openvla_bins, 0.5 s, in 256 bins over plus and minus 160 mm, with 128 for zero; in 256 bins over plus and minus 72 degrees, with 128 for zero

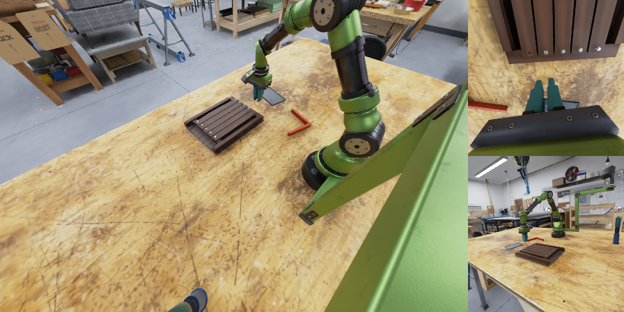R 117 -287 766, 5 53 85, -77 -52 37, 12. Camera 536, 0 -57 -82

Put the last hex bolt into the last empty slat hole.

187 94 168 138 116 102 32
